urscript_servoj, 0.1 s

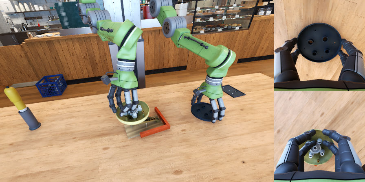R joints -21 7 58 25 133 100 -52, 600 -77 131, 22 -21 -95, -73 -68 -2, 16, tips 19 -16 146, 18 16 146, -18 17 146, -18 -17 146. L joints 13 15 30 37 29 -97 26, 549 308 14, 0 0 -100, -98 -18 0, 115, tips 19 66 147, 18 -66 147, -18 -66 147, -18 65 147. Torso joints 782. Base. Camera 971 -53 437, -84 8 -53, 14 99 -7
servoj([-0.3584, 0.1212, 1.0169, 0.4435, 2.3195, 1.7477, -0.9063]) # right
rq_move(222) # right
set_thumb([0.019, -0.016, 0.146]) # right
set_index([0.018, 0.016, 0.146]) # right
set_middle([-0.018, 0.017, 0.146]) # right
set_ring([-0.018, -0.017, 0.146]) # right
servoj([0.2326, 0.2537, 0.5187, 0.6386, 0.5130, -1.6852, 0.4604]) # left
rq_move(22) # left
set_thumb([0.019, 0.066, 0.147]) # left
set_index([0.018, -0.066, 0.147]) # left
set_middle([-0.018, -0.066, 0.147]) # left
set_ring([-0.018, 0.065, 0.147]) # left
set_torso([0.782])
set_base([0.000, 0.000, 0.0000])

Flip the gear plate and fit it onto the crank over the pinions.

servoj([-0.3588, 0.1117, 1.0371, 0.4465, 2.3119, 1.7651, -0.9173]) # right
servoj([0.2325, 0.2379, 0.5384, 0.6469, 0.5231, -1.7071, 0.4698]) # left
rq_move(51) # left
set_thumb([0.018, 0.051, 0.150]) # left
set_index([0.019, -0.036, 0.150]) # left
set_middle([-0.017, -0.037, 0.150]) # left
set_ring([-0.017, 0.033, 0.150]) # left
